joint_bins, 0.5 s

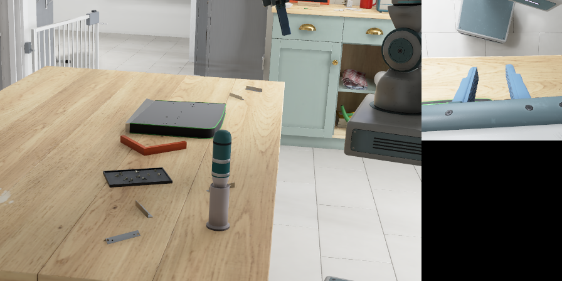R joints 15 6 18 114 2 78 -16, 388 23 315, -31 4 -95, -30 94 14, 40. Torso joints 505. Base. Camera -70 1912 581, 32 -90 -29, -94 -34 4

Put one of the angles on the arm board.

92 155 151 119 135 111 157 92 128 128 128 128
